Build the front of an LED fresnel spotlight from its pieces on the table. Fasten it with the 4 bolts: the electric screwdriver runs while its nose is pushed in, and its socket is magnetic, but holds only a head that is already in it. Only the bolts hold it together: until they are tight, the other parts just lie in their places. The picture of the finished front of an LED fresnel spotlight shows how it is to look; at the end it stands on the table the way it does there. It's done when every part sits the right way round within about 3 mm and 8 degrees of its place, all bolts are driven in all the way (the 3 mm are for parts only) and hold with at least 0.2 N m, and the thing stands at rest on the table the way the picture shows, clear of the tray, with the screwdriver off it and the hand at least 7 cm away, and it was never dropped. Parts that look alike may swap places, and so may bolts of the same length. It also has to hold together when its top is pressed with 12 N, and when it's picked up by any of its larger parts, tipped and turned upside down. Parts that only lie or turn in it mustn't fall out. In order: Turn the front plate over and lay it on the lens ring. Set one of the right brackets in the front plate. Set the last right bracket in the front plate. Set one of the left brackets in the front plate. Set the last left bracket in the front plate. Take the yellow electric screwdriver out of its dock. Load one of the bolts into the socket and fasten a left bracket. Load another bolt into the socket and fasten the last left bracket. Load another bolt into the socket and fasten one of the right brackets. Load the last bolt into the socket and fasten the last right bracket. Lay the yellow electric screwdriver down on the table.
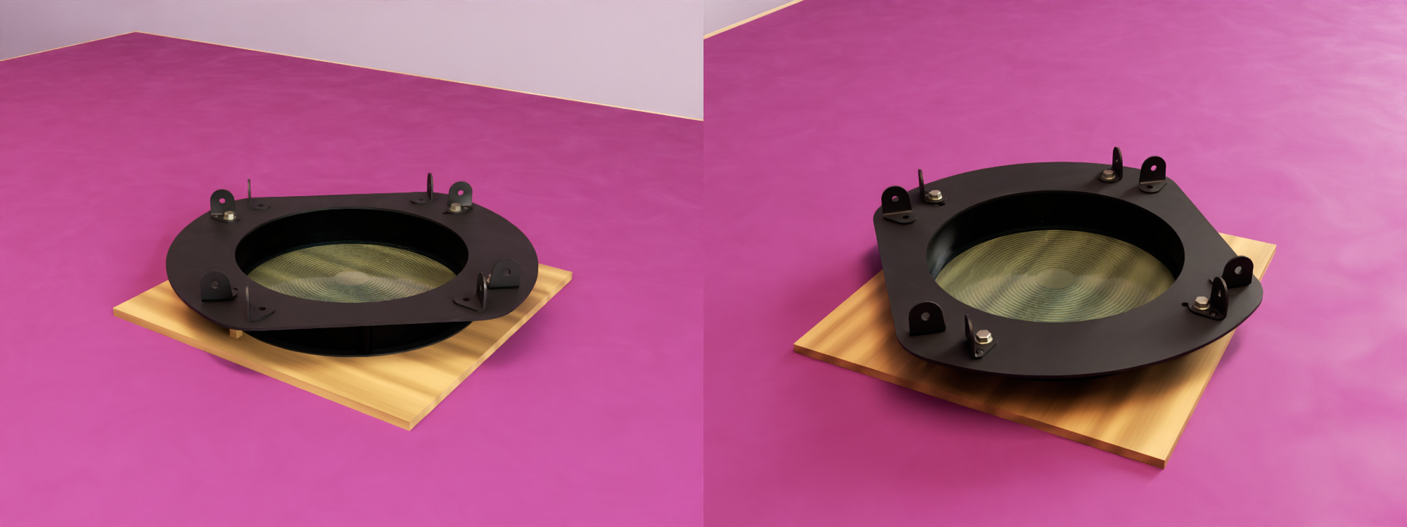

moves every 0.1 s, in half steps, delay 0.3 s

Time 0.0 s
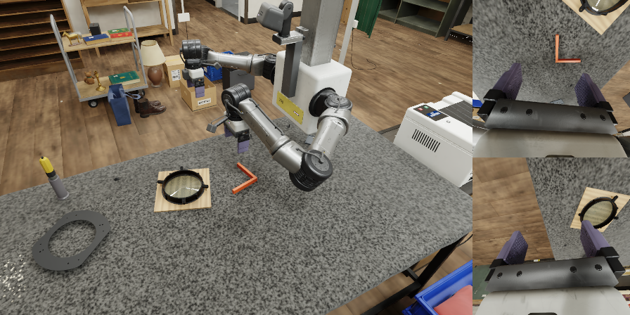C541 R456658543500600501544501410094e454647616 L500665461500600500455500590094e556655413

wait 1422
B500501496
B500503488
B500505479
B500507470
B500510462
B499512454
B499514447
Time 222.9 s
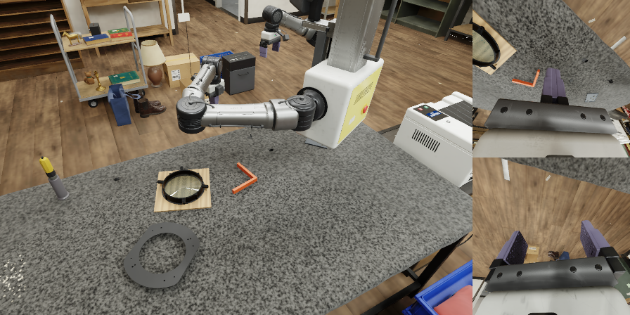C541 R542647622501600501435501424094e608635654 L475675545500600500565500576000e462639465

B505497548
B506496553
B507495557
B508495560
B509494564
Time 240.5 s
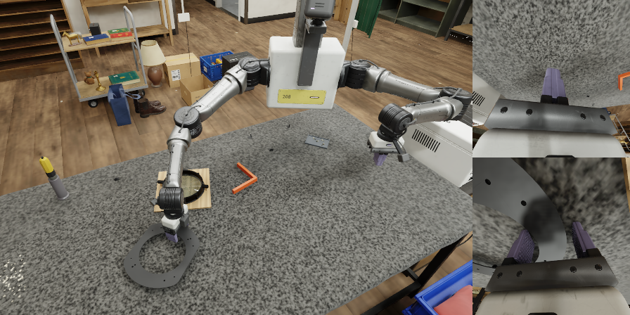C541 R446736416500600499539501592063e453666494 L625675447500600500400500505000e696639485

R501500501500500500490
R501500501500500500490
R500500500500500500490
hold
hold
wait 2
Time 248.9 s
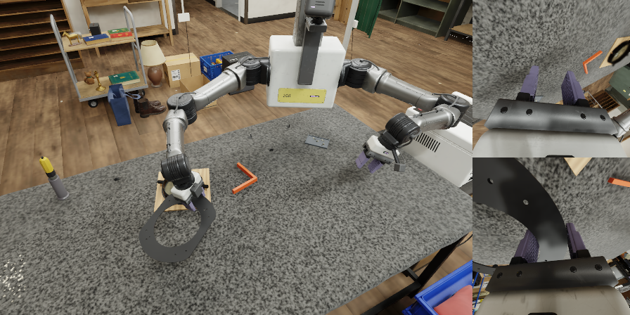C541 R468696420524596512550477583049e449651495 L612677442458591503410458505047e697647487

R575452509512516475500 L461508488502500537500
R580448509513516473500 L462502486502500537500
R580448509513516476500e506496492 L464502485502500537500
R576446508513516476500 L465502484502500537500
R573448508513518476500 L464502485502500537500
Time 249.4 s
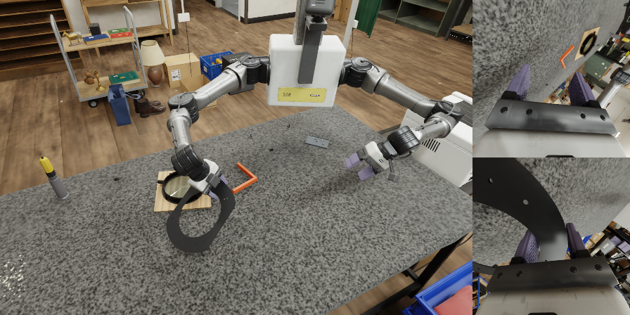C541 R488684423547586519555455570049e451650493 L602679438431572504428431503068e697656487

R576448508512518475500 L462502486502500537500
R578450506512516475500e504502493 L461502488502500537500
R578448506513516473500 L464502485502500537500e476558498
R578448506515516475500 L462502483502500537500
R578444509513518476500 L465498484502498537500
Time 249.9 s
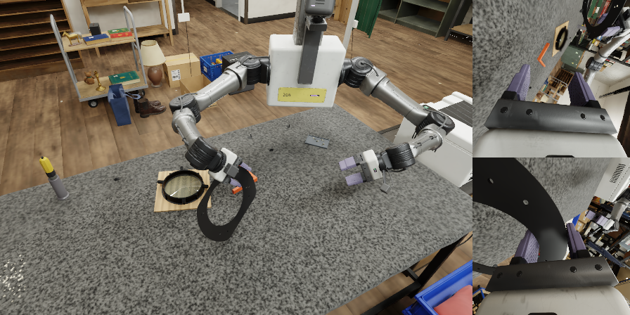C541 R508671425568570521552434554049e452651492 L592679435411546506454411502068e692668487

R578448509513518476500 L465504486502498537500
R573446508513518476500e507504493 L466502488502500537500
R576446505513516476500 L468504489503500533500
R576446502513516476500 L482502492502500520500
R578448503513516473500e514506489
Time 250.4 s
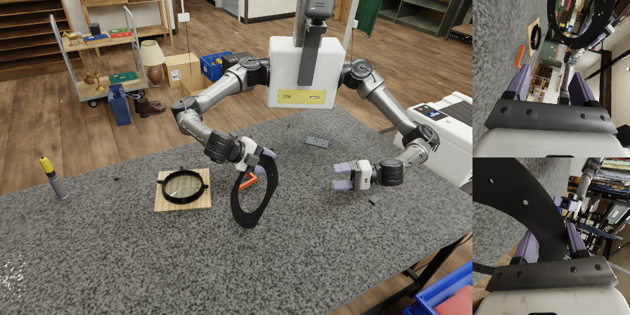C541 R529658427585550518542417536049e454653491 L583680431401515506485401501068e684683487

R578450503513518473500
R578450506515518475500
R575448506515518475500
R573448505515518475500
R571450505513516476500e529516484
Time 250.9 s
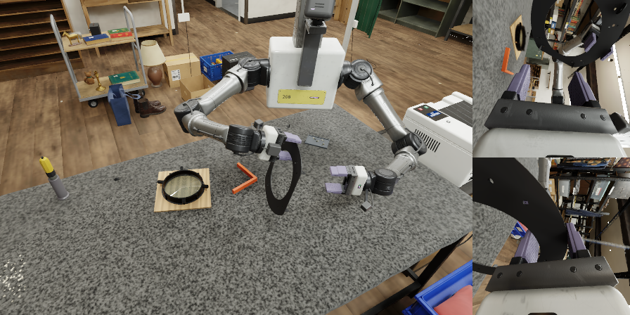C541 R549644429596527510525405519049e458655488 L579681430400500506500400499068e678692488

R562454504513514479500
R545466504509510483500
R525480501504508490500
R510490499
hold
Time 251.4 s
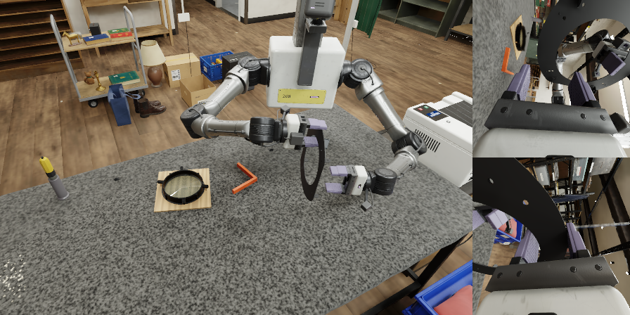C541 R567632430600506498506400504049e464658484 L579681430400500506500400499068e678691488

R501498499501500499500
hold
hold
hold
B499500496
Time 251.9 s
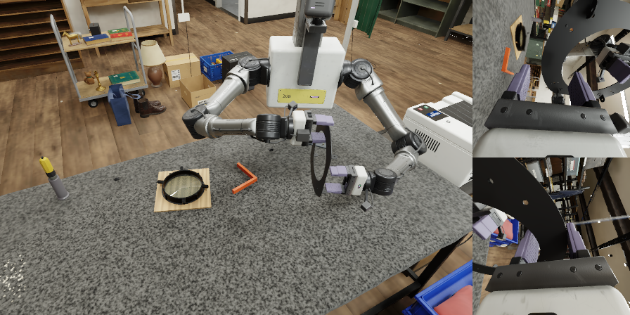C541 R571629430600501494502400501049e466657483 L579681430400500506500400499068e678691488

B496498486
R499498501501500499500 B491495473
B487492461
R494500503 B484490449
B481488439
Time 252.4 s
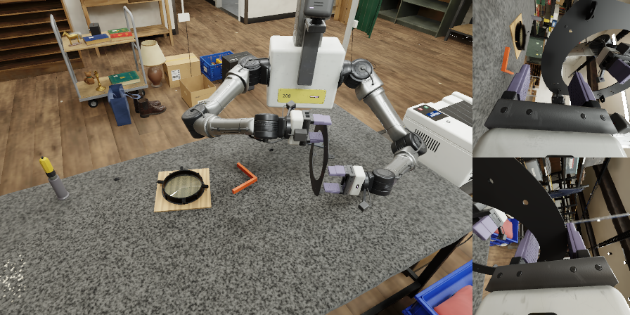C541 R568629431600501492501400501049e464658485 L576680430400500509500400499068e677691487

B479486431
B478483425
B477480421
B478478419
L499500501 B479477420
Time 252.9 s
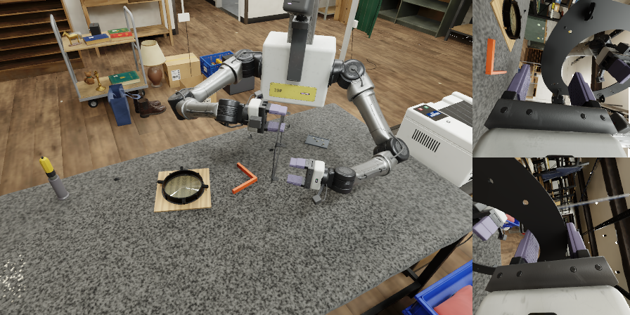C541 R535629446596501471501400500049e446658516 L543681443404500529500400499068e655691479

B481477422
B484478427
B487480434
B490482443
B492485453
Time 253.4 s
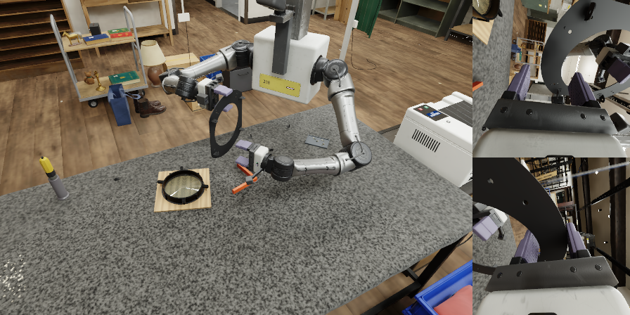C541 R491629475584501446501400500049e427658568 L498681471416500555500400499068e617691473

B495489465
B497492477
hold
hold
hold
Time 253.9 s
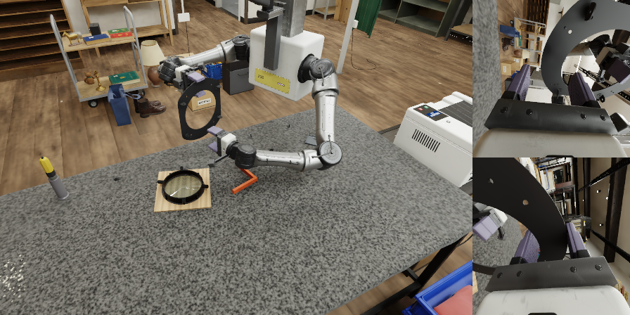C541 R468629498573501432501400499049e421658603 L474681492427500568500400499068e589691474

hold
hold
hold
hold
hold
